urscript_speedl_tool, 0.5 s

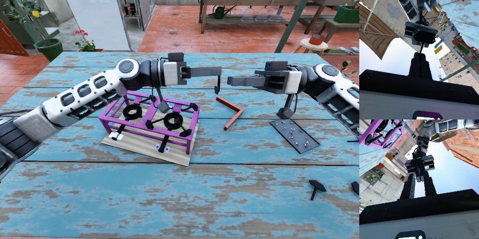R 137 215 307, -100 1 0, 0 -50 -87, 20. L 88 196 320, 100 -4 2, 0 50 87, 2. Base. Head 0 50. Camera 460, 0 77 64, 100 0 0

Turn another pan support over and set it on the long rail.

speedl(in_tool([0.001, -0.001, 0.014, -0.01, -0.02, 0.00]), a=5) # right
rq_move(208) # right
speedl(in_tool([0.000, 0.000, 0.000, 0.00, 0.00, 0.00]), a=5) # left
rq_move(255) # left
set_base([0.000, 0.000, 0.000])
set_head([0.00, 0.00])
